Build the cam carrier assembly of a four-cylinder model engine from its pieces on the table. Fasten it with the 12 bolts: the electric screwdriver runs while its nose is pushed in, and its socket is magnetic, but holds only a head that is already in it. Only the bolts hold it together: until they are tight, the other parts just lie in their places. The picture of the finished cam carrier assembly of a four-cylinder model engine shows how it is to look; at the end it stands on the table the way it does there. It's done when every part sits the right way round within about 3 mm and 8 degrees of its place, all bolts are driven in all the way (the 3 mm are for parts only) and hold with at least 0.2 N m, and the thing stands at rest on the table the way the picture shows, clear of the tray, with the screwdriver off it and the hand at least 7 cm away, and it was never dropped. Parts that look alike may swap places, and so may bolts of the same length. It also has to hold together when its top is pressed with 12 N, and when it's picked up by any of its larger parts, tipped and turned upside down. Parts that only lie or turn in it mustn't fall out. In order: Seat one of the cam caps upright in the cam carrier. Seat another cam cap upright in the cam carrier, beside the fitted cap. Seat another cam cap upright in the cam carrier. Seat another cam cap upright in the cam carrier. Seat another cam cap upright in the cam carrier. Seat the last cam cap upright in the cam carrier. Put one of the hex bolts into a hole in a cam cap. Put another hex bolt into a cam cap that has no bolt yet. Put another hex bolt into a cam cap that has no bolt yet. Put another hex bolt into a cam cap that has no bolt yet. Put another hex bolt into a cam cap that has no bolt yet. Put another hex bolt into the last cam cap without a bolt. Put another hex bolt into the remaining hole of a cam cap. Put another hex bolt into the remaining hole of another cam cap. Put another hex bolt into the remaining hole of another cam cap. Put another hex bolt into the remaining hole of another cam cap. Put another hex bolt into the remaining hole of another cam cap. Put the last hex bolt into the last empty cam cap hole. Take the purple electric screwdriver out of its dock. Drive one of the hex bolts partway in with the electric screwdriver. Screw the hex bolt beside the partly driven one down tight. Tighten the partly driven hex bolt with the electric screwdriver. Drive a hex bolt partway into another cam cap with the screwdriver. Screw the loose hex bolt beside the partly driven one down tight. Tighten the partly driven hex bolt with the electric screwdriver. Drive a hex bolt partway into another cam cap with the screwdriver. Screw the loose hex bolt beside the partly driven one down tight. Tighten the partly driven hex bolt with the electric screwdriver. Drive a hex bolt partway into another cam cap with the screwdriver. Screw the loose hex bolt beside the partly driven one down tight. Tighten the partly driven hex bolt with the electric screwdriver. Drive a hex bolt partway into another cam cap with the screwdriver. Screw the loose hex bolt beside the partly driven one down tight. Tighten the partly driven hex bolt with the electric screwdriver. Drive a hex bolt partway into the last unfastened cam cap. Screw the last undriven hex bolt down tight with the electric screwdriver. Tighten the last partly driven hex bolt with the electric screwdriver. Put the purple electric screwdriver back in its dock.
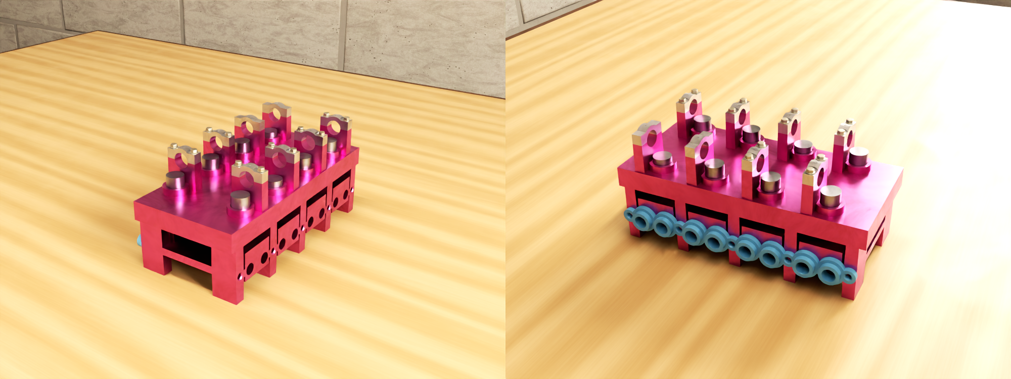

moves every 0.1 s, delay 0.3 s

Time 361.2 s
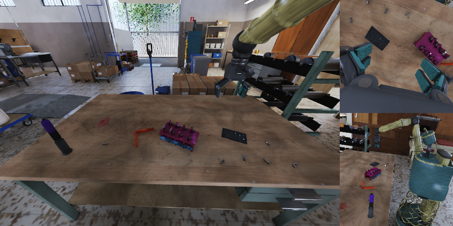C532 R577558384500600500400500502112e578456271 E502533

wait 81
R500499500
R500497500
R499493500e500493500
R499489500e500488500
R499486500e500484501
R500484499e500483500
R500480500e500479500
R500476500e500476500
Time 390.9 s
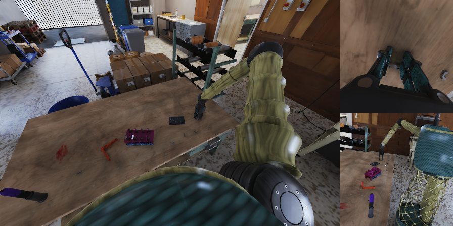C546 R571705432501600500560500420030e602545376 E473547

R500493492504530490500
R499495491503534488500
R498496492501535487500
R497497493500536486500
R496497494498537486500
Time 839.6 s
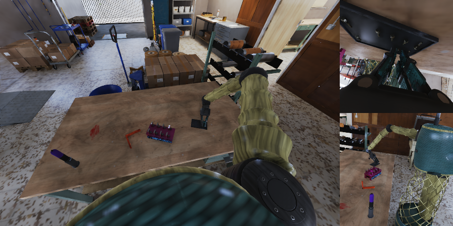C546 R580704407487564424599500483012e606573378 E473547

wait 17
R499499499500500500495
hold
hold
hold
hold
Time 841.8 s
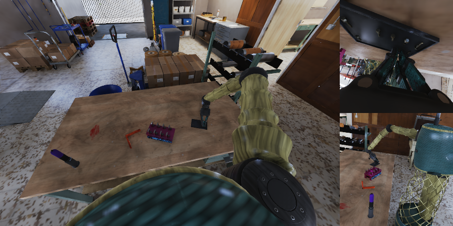C546 R579704407487564424599500483006e606573378 E473547

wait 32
R500499500
R500498500
R499495499
R496490498502503500500
R493486497504506499500
R489480494507511498500
R482476490509517497500
R475475486512523495500e552473464
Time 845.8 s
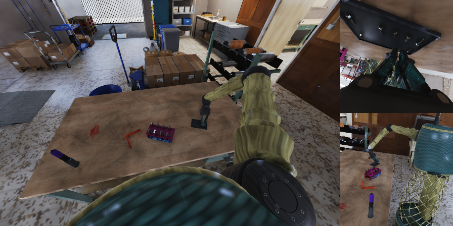C547 R578701406484566427598500479006e610569376 E473547

R469475484515527493500e565485452
R468477484514527492500e562498450
R469479487512525492500e549505457
R471482489510523491500e532502469
R470481490509523491500
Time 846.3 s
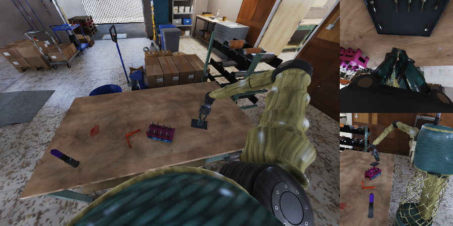C546 R564688400468583454581499441007e636558357 E473547

R469481490508523490500
R470482490507523489500
R471483491506522488500e471454516
R472484491505521488500
R473484492504520489500
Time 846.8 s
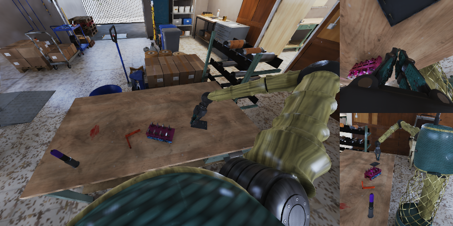C547 R548679394471594483549500413006e640549349 E473547

R474485493503520489500
R475486494501520488500e438457521
R476488495501520488500
R475491495500521488500
R469493493499524487500e425476519
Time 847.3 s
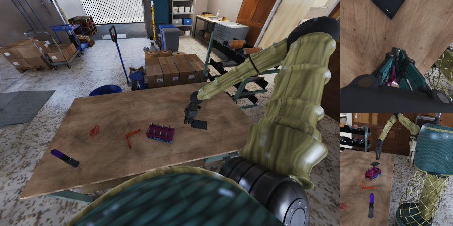C546 R535671391489599498513499401006e613521362 E473547

R464495492498526485500
R459500492495529483500
R457506492493531482500e425511520
R457511493491532483500
R459514494489532484500
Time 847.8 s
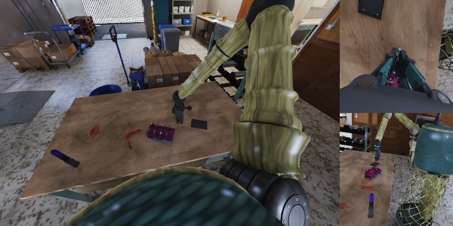C546 R518668388514599494467499405006e572510372 E473547

R464514494488529487500e462536517
R469514494489525490500
R478514495491520493500
R485513497493514496500
R493510499496508498500
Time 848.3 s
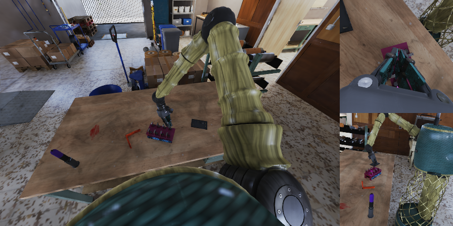C546 R498674384530588463423500437006e545525381 E473547

R497506499
hold
hold
R500500500
Re504502501
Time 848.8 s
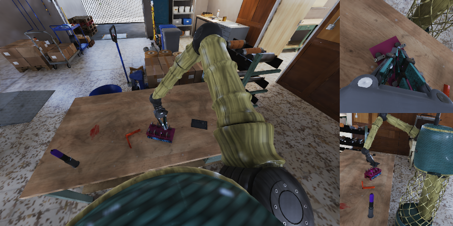C546 R493679383528584453414499448006e541532384 E473547

hold
hold
hold
hold
hold
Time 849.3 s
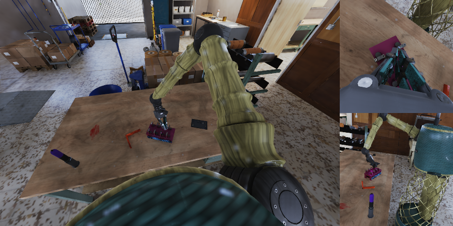C546 R493679383527584453414499448006e542533384 E473547

hold
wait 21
R501501498
R502502496
R502502495
R502502495
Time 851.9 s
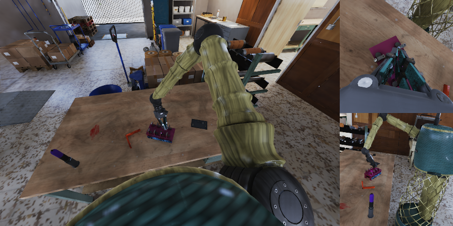C546 R493679383527584453414499448006e542533384 E473547

R502503495
R502504496
R501503498
R500502499
hold
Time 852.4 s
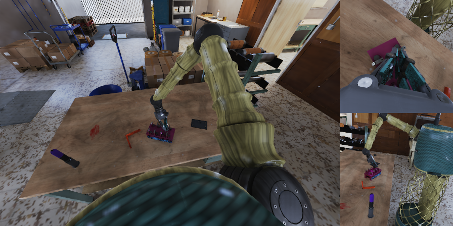C546 R495681380527584454414499448006e542533384 E473547

R500501499
hold
R500501500
hold
R500501499
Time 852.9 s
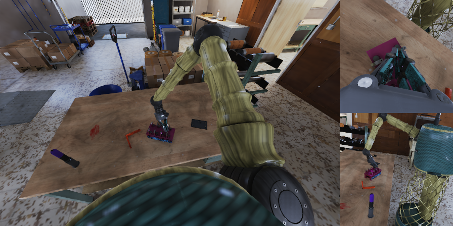C546 R495682380527584453414499448006e542533384 E473547

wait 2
R499500500
hold
R500501500
hold
R500501499
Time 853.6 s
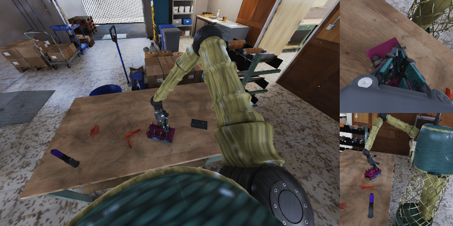C546 R495682380527584453414499448006e542534384 E473547

R500501499
R500502499
R500502499
R500502499
hold
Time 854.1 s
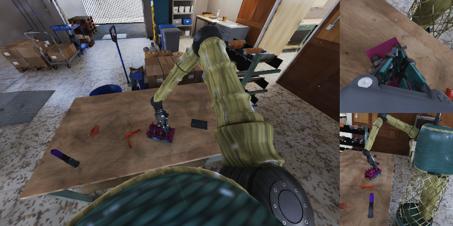C546 R495683380527584453414499448006e542534385 E473547

R500501500
R500501500
R500501499
R500501499
hold
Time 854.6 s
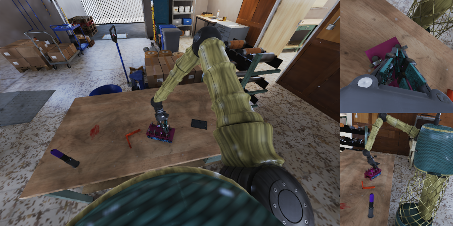C546 R495684380527584453414499448006e541535385 E473547

hold
hold
hold
R499501500
hold
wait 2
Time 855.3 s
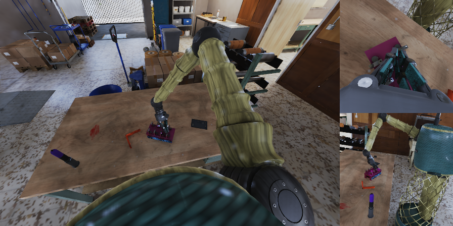C546 R495685380527584453414499448006e541535385 E473547

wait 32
R500500500
R501500500
R501501501500501500500
R501501501
R500501501
hold
hold
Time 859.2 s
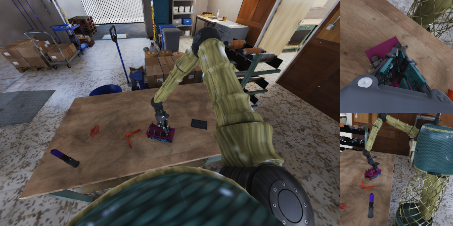C546 R495685380527584453414499449006e541536385 E473547

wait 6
R500501500
R500501501
hold
R500501500
hold
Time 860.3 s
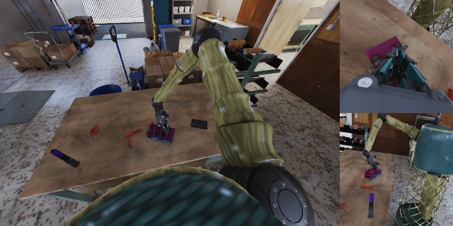C546 R495685380527584453414499449006e541536385 E473547

hold
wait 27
R500501500501500500505
hold
hold
hold
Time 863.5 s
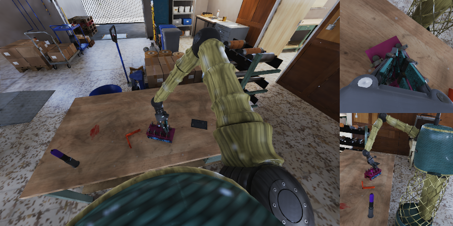C546 R495685381527584453414499449012e541536385 E473547

hold
hold
hold
hold
hold
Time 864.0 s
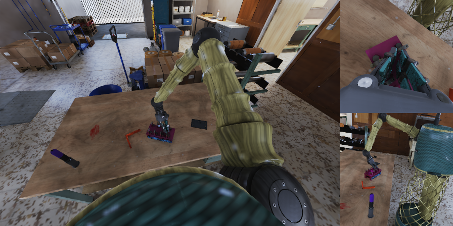C546 R495685380527584454414500449012e541536385 E473547

hold
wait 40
R500498499
R500496499
R500492499500499500500
R500488499
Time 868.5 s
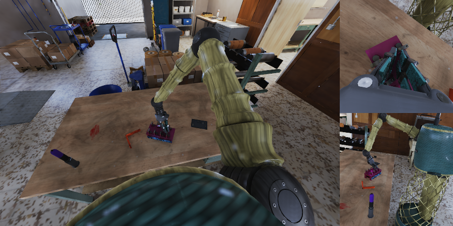C546 R495685380527584454414500449012e541536385 E473547

R501483500500501502500
R505478502501503504500
R514476506502505508503
R524478508503508512503e565484492
R535482511505511516495e578482486
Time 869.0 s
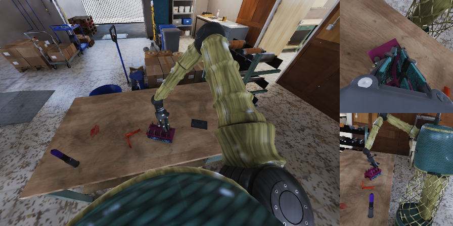C546 R496678381524586454413497450012e546529383 E473547

R545487514508513520500e578478478
R551491515510515521500e573475471
R555492516512516520500e569476467
R557493516514516517500e566481465
R557495517516516514500
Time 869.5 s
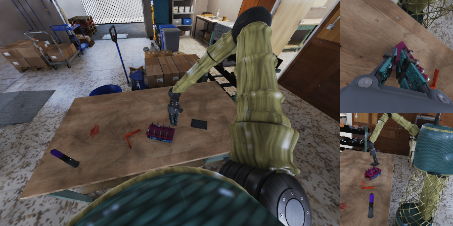C546 R516669387487592464409474467011e583518373 E473547

R556496516518517511500
R554496515518517508500
R551495513519517505500
R549495513519518502500
R547497513520519499500
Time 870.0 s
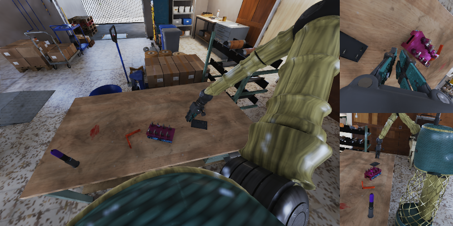C546 R545667396457590500411458484011e621515352 E473547

R545502512520519495500
R539509510518519492500
R531518508516518490500e466499529
R525524506514516489500
R520530505512515487500e471527539
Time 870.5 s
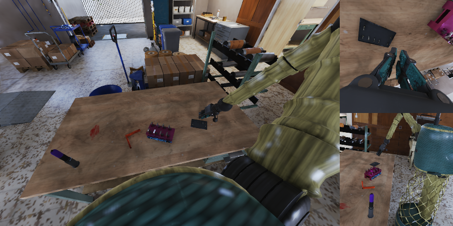C546 R570668402467583545407463501011e625510345 E473547

R516535504511515486500e482541537
R512536503510514486500e497552530
R509532502508513486500e507555521
R507531500507512487500e512558515
R505529500505511488500e505553515
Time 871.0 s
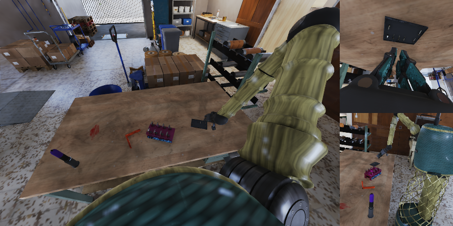C547 R582684405501574567404482522011e617526361 E473547

R505528501504509489500
R502521502503506492500
R499513501502503496500
R498505499
hold
